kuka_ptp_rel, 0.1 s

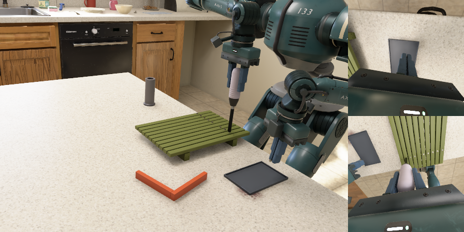R joints 103 0 -97 84 104 -85 81, 410 86 193, 0 0 -100, 3 -100 0, 34. L joints 47 58 -51 104 75 -92 -150, 435 294 61, 0 -11 -99, 14 98 -11, 2. Torso joints 343. Base. Camera 1098 768 485, -52 -76 -39, -84 54 7

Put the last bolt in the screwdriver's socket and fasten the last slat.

R: PTP_REL {A1 -0.09, A2 -0.02, A3 -0.09, A4 0.02, A5 -0.09, A6 0.10, A7 0.03}
R: GRIP(0.4)
L: PTP_REL {A1 -0.86, A2 0.47, A3 0.55, A4 -0.11, A5 1.50, A6 1.58, A7 6.32}
L: GRIP(0.4)
SET_torso({t1 1.0})
